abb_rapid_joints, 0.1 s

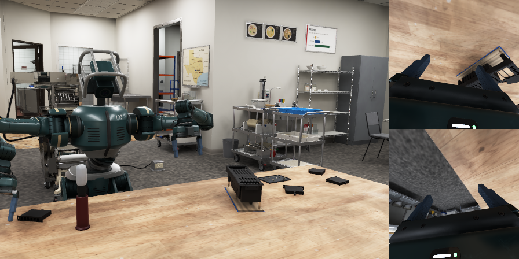R joints 112 66 -123 85 79 -60 -138, 557 -489 72, 39 -23 -89, 33 94 -9, 110. L joints 95 62 -74 115 89 -99 53, 444 270 183, 25 0 -97, 0 100 0, 110. Torso joints 256. Base. Camera 1757 -453 502, -86 49 -14, 49 87 2
T_ROB_R: MoveAbsJ [112.4,65.5,-123.4,85.2,78.6,-60.4,-137.9], vmax, fine, tool0;
T_ROB_R: g_MoveTo 110.0;
T_ROB_L: MoveAbsJ [94.9,61.7,-74.0,114.9,88.8,-98.8,52.7], vmax, fine, tool0;
T_ROB_L: g_MoveTo 110.0;
Set_torso [256.5];
Set_base [0.0,0.0,0.0];

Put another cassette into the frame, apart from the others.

T_ROB_R: MoveAbsJ [107.9,61.7,-120.6,77.1,92.5,-72.2,-139.2], vmax, fine, tool0;
T_ROB_L: MoveAbsJ [94.7,61.7,-74.1,115.0,88.6,-98.6,52.7], vmax, fine, tool0;
Set_torso [258.3];
